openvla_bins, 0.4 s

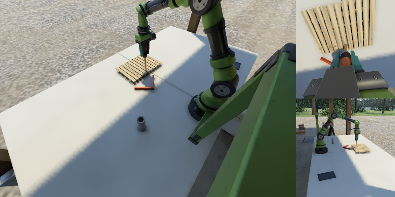R -22 -299 693, 1 59 81, 69 -59 41, 33. Camera 1297, 0 -59 -80

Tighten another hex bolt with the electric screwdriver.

128 129 130 128 127 129 63
